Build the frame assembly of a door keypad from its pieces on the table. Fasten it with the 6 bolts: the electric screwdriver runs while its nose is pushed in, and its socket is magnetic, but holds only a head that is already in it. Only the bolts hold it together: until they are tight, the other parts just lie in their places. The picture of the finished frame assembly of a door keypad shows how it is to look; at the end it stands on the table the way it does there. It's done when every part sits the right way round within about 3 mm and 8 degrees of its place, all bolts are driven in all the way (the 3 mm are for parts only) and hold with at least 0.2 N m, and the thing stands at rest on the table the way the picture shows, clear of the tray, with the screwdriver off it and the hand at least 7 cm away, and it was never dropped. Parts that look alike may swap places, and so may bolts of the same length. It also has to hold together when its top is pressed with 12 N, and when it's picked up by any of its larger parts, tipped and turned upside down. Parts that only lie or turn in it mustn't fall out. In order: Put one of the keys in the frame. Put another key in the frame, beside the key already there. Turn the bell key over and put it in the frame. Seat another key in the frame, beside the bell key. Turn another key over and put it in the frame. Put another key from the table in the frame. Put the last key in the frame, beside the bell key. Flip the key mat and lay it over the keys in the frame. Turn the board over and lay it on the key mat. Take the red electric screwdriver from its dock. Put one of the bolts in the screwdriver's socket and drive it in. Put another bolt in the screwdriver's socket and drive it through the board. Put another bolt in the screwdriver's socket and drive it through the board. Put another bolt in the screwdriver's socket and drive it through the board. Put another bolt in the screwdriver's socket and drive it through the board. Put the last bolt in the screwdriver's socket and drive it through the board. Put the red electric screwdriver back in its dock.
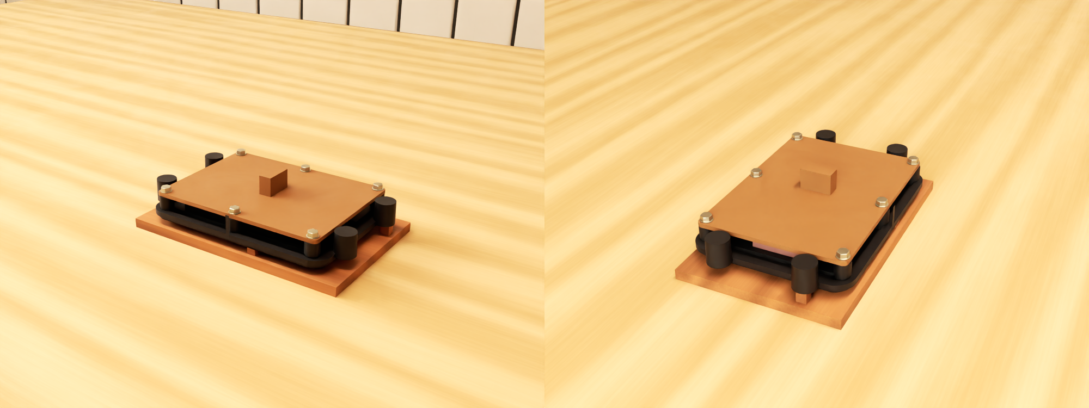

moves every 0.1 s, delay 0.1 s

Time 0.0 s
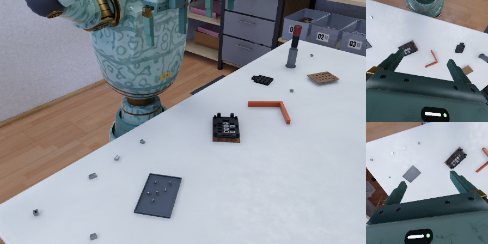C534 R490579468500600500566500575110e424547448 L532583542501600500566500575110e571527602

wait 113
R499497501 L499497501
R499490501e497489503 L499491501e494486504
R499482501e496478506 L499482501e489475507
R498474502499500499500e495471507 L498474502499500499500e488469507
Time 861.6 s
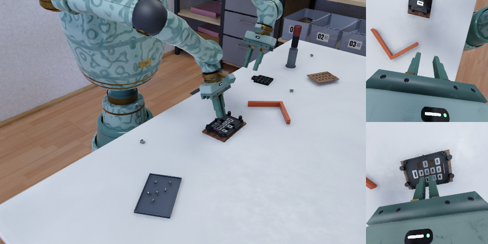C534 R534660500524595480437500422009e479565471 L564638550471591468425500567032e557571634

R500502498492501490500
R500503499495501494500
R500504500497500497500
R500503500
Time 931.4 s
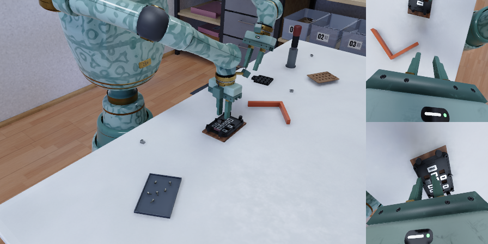C534 R536662504501600498570498429023e480571475 L564638550472591468425500567032e557572634

R500499501501494500500
hold
hold
hold
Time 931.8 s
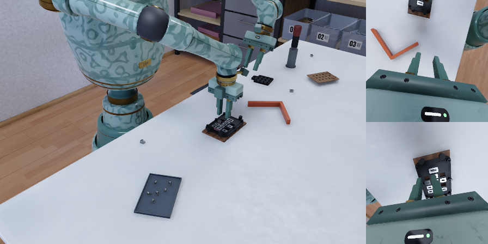C534 R536662505501600500577499437023e480571475 L564638550472591468425500567032e557572634

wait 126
R499500500500501500508
R499500499500504500500
R499499499500508500500
R499499499500514500500
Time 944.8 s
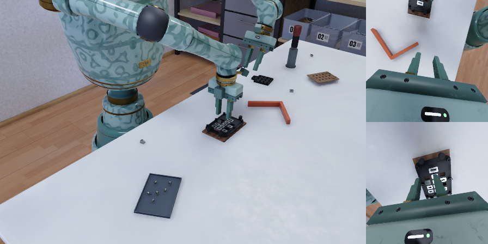C534 R536662505501600500576499435031e480572475 L564638550472591468425500567032e557572634

R499499498500520500500
R498499498500526500500
R497499497500529500500
R497499497500530500500
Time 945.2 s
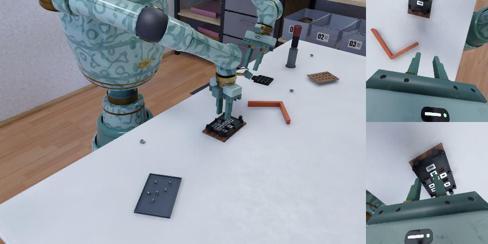C534 R536662504501600500554500416031e480572474 L564638550471591468425500567032e557572634

R498500497500530500500
R498500498500530500500
R498499497500531500500
R498499497500531500500
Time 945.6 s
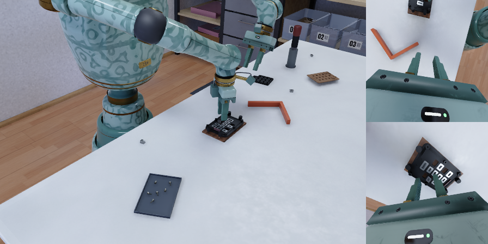C534 R535662503501600500518500402031e479572472 L564638550472591468425500567032e557572634

R497499498500530500500
R497499498500530500500
R498499498500529500500
R499499498500526500500
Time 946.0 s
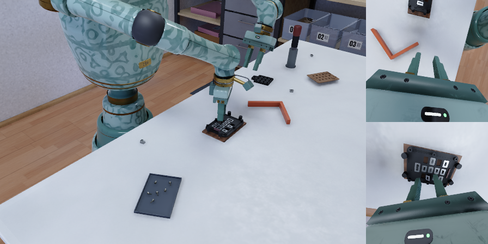C534 R534661501501600500467500405031e478573471 L564638550471590468425500567032e557572634

R499499498500521500500
R499500498500515500500
R499500499500509500500
hold
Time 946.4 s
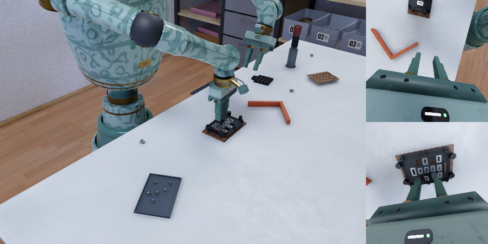C534 R534661500500600500441500419031e477573470 L564638550471591468425500567032e557572634

hold
hold
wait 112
R499499500500500500487
R499500500499500501500
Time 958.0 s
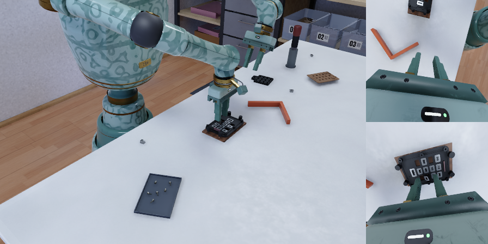C534 R534661500500600500437500422031e477574470 L564638550472591468425500567032e557572634

R500500500498499501500
R500501502497497502500
R499501501496496503500
R499502502495495503500
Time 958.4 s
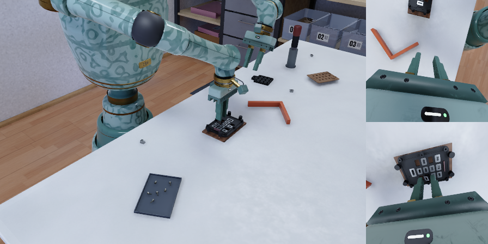C534 R534662500499600497438497421018e478573471 L564638550472591468425500567032e557572634

R500502501495495503500
R499502501496496503500
R499501501498498502500
R499501500499499501500
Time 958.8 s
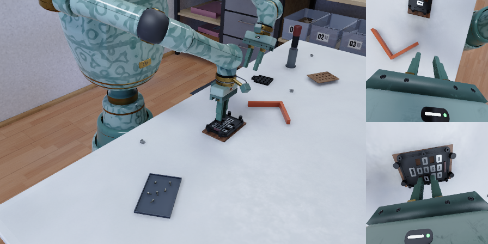C534 R534663501494599490444489418018e480573477 L564638550472591468425500567032e557572634

hold
hold
R500500501
hold
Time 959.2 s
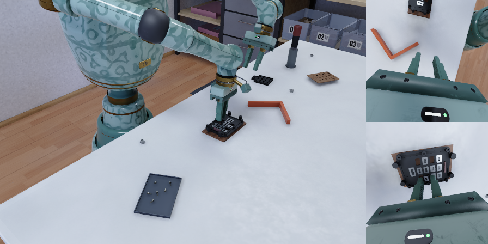C534 R534663501493599490445488417018e481574478 L564638550472591468425500567032e557572634

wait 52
R499500500
R499502500501500499500
R499503499502499498500
R499503499502499498500
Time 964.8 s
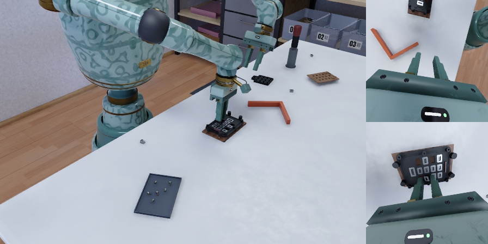C534 R534664501494599490445488417018e480574477 L564638550471590468425500567032e557572634

R499503499502500499500
R499502500502500499500
R500501500
R500501500
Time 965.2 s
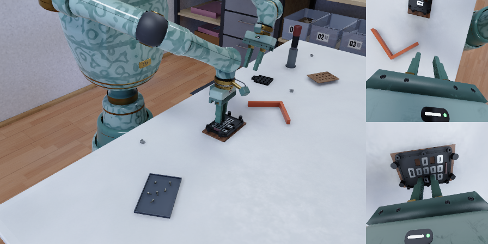C534 R533665501496600493445491417018e479575475 L564638550472591468425500567032e557572634

R500501500
R499501500
R499501500
R500502500
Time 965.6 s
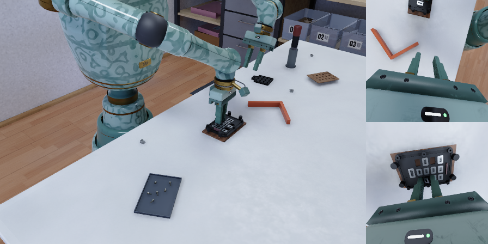C534 R533665501496600493445492417018e479576475 L564638550472591468425500567032e557572634

hold
R500501500
R500500500
hold
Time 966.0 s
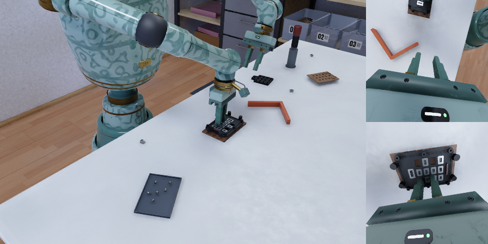C534 R533666501496600493446492416018e479576475 L564638550472591468425500567032e557572634

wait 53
R500499500
R500497500
R499495500
R499491500
R500488500
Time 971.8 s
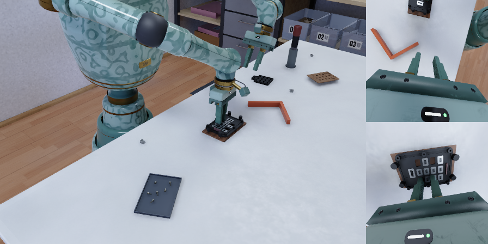C534 R533665501496600493445492417018e479575475 L564638550471591468425500567032e557572634

R500489500
R500492500
R500495500
hold
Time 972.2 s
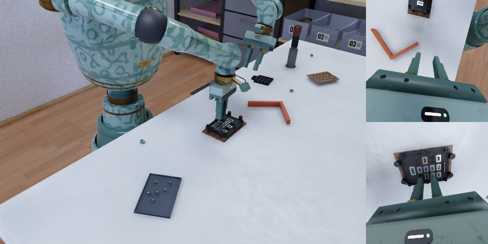C534 R534661501496600493445492417018e479572474 L564638550472590468425500567032e557572634

hold
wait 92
R500497500
R500495500501499499540
R500494499503496498540
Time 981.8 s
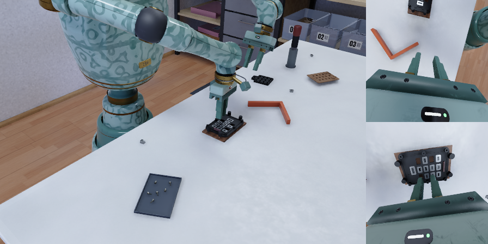C534 R534660501496600493445492417018e479572474 L564638550472591468425500567032e557572634

R500493498506492497540
R500494497509488494513
R500495496511484491500 L498500498499500501500
R500497495512482489500 L495502494497499502500
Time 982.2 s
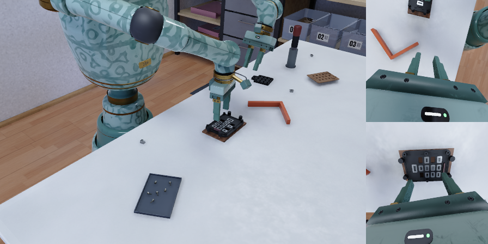C534 R534658500502600501455502411071e476571467 L564638550471590468425500567032e557572634

R501498495513481488500 L490504487493498505500
R501499496513480487500 L484506478488498508500
R501500495512480485500 L478509470484497512500
R500500494511481484500 L473512464480496515500
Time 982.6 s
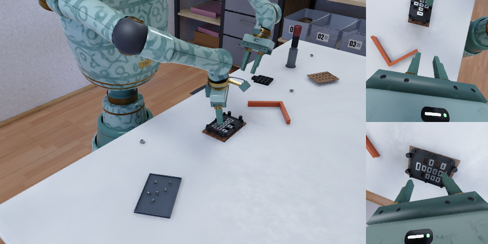C534 R534657498514597519480522404071e467574456 L561640546467586461424500565032e557574633

R500499495511482483500 L471514461477496516500
R501498495510482482500 L470514460477496517500
R501498495509483481500 L470514460477496517500
R501499495509483480500 L472513462479496516500
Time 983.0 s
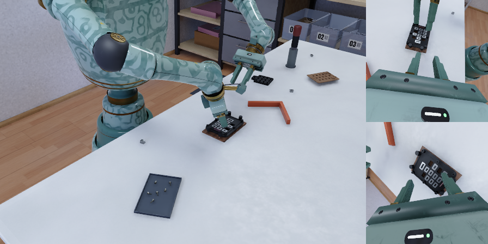C534 R534656496530586542518538409071e456582448 L548646528451558435421501561032e555587628

R501499496509484478500 L475512467482496513500
R502499496508485477500 L479512474487497510500
R502499495506487477500 L484513480492498506500
R501499495506488476500 L488513485496499503500
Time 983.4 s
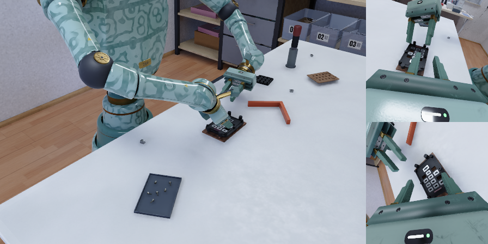C534 R535656494541568560550538422071e446593447 L537651514446530421418500557032e547605620

R501499495506488475500 L491512489
R501499496505489475500 L493512491
R501499497504491475500 L493512492
R501500498504493477500 L493511493
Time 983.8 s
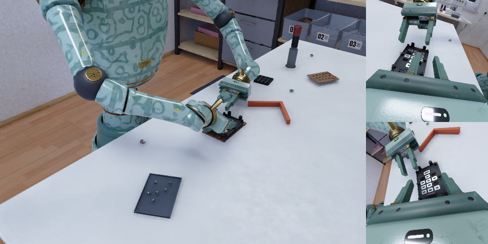C534 R535656491549549572571524434071e441604452 L534656509446525420417500556032e544611614

R501502500503494481500 L495509494
R503505502502496487500 L496507495
R505508504501498492500 L497506496
R505509506 L497505498
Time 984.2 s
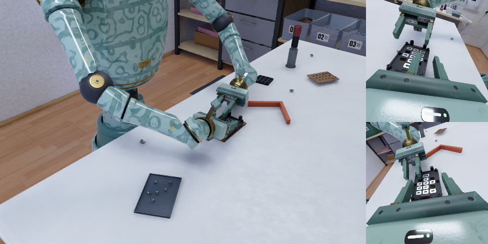C534 R536656490554530579582504443071e443610459 L531661506446525420417500556032e542613611

R504509506500500499500 L498504499
R503508505
R503507504 L499501500
R502505503
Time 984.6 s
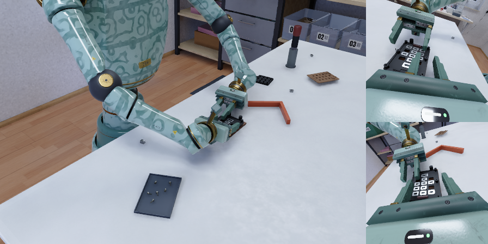C534 R538661493554526580583500444071e447611464 L530663505446525420417500556032e541614610

R501503502
R501502501
hold
R500500500
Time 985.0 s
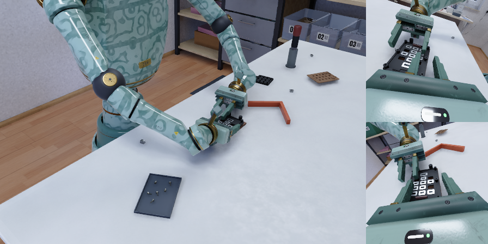C534 R539663494554526580583500444071e449611466 L530663505446526420417500556032e541615610

hold
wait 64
R500500501 L500500500
hold
R501501501 L500500499
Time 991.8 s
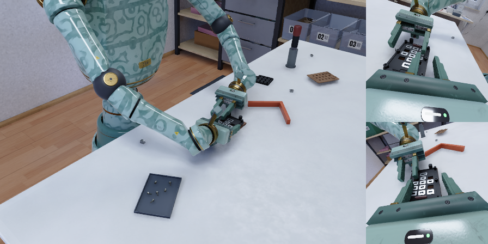C534 R539663494554526580583500444071e449611466 L530663505446526420417500556032e541615610

L499501499
R502501501 L499501499
L499501499
R501501501 L499501499
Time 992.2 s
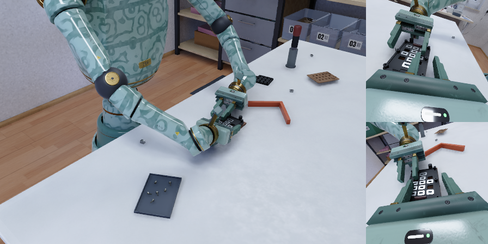C534 R539663494554526580583500444071e450611467 L530664505446526420417500556032e541615609

hold
hold
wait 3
R500500500
hold
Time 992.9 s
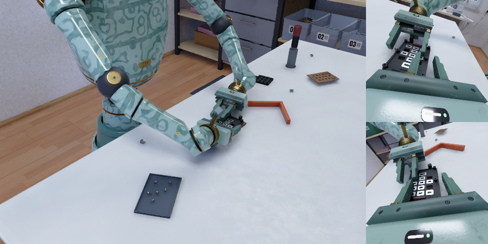C534 R540664494554526580583500444071e451611467 L530664504446526420417500556032e541615609

hold
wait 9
L499500499
hold
R499500500
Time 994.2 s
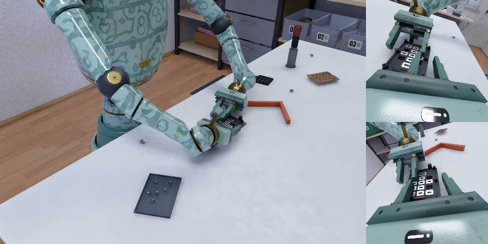C534 R540664494554526580583500444071e451611468 L530664504446526420417500556032e541615609

hold
L500500500
R499500500 L499501500
hold
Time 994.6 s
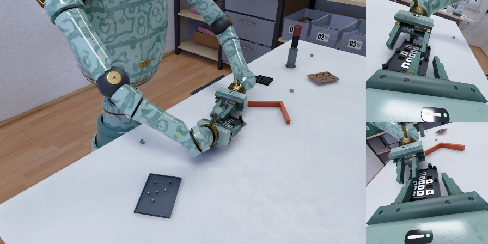C534 R540664494554526580583500444071e451611467 L530664504446526420417500556032e541615608

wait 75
R500500501
L500500500
R500501501
L499501499
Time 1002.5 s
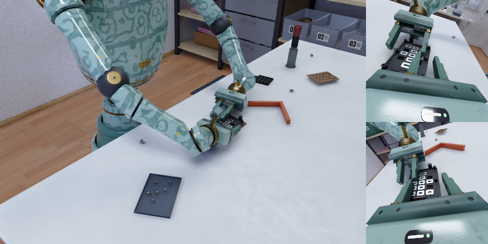C534 R540664494554526580583500444071e451611468 L530665504446525420417500556032e541615608

R500500501
R501500502
hold
hold
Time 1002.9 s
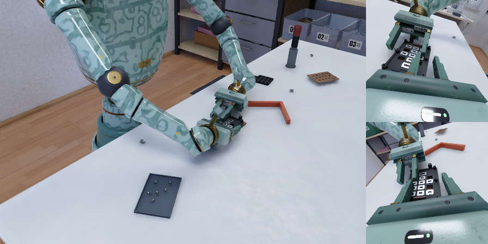C534 R540664494554526580583500444071e451611468 L530665504446525420417500556032e540616608

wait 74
L498500499
hold
hold
R502499502
R502498502 L498499499
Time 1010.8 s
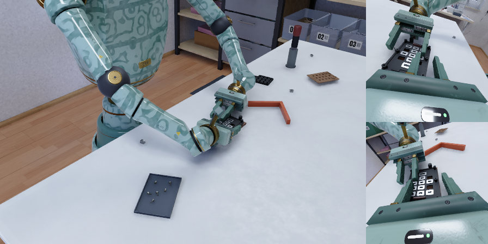C534 R540664494554526580583500444072e452611468 L530665504446526420417500556032e540615608

R501497502 L498497499
R501495502 L498495499
R501494502 L498494499499501500500
R501494502 L498494499
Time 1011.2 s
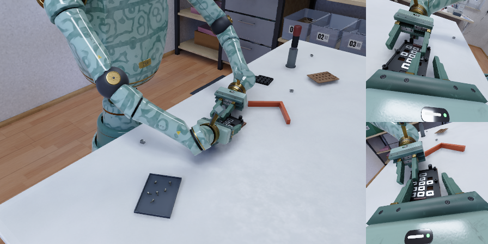C534 R540663495554527580583500444072e451611467 L530664504446526420417500556032e541615609

R501494502 L498494498
R502495500 L499495497
R504497499 L501496496
R505498498 L502497495
